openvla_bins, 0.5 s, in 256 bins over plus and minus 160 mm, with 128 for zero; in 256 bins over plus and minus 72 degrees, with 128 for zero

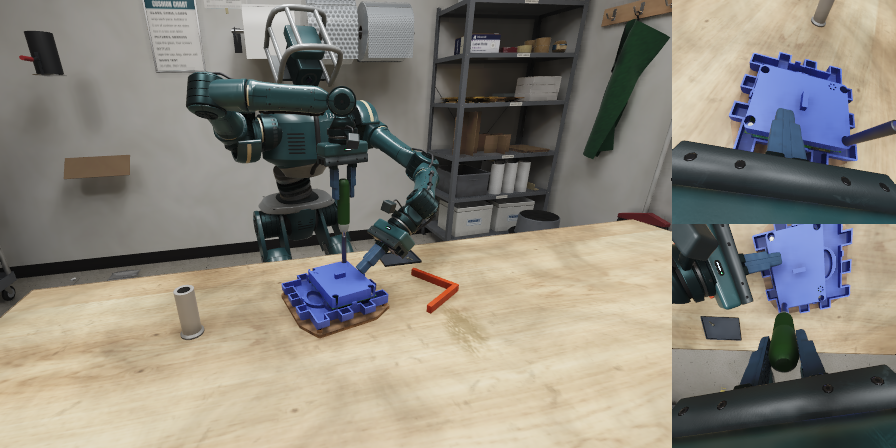R 17 -74 815, 2 94 35, -89 18 -42, 30. L 63 101 790, -69 72 -11, -45 -30 84, 0. Base. Camera 466, -2 -94 -35

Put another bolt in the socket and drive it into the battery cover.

128 129 128 128 128 128 0 128 128 128 128 128 128 0 128 128 128
